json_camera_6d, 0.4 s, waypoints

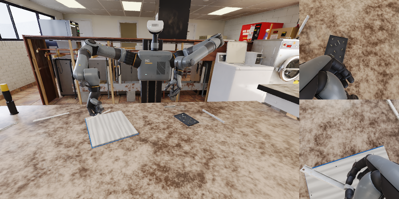R -278 86 769, 57 82 -7, -70 53 49, 1, tips 17 33 108, 25 55 109, 6 45 63, -14 42 57. L 125 -50 940, -76 61 20, -62 -78 4, 26, tips 17 -26 124, 25 -68 125, 6 -68 125, -13 -41 66. Base. Camera 1245, 2 -92 -38
{"right": {"position": [-0.278, 0.086, 0.769], "rotation": [-0.434, 0.234, -0.870, -0.696, 0.526, 0.489], "gripper": 0.001, "thumb": [0.017, 0.033, 0.108], "index": [0.025, 0.055, 0.109], "middle": [0.006, 0.045, 0.063], "ring": [-0.014, 0.042, 0.057]}, "left": {"position": [0.125, -0.050, 0.940], "rotation": [-0.184, 0.094, -0.979, -0.620, -0.783, 0.042], "gripper": 0.026, "thumb": [0.017, -0.026, 0.124], "index": [0.025, -0.068, 0.125], "middle": [0.006, -0.068, 0.125], "ring": [-0.013, -0.041, 0.066]}, "base": [0.000, 0.000, 0.000]}

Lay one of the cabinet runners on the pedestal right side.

{"right": {"position": [-0.305, 0.082, 0.806], "rotation": [-0.706, 0.200, -0.680, -0.668, 0.129, 0.732], "gripper": 0.000, "thumb": [0.018, 0.039, 0.105], "index": [0.025, 0.049, 0.106], "middle": [0.006, 0.045, 0.063], "ring": [-0.013, 0.042, 0.057]}, "left": {"position": [0.214, -0.069, 0.928], "rotation": [-0.356, 0.158, -0.921, -0.766, -0.614, 0.191], "gripper": 0.026, "thumb": [0.017, -0.026, 0.124], "index": [0.026, -0.069, 0.125], "middle": [0.006, -0.068, 0.125], "ring": [-0.013, -0.041, 0.066]}, "base": [0.000, 0.000, 0.000]}
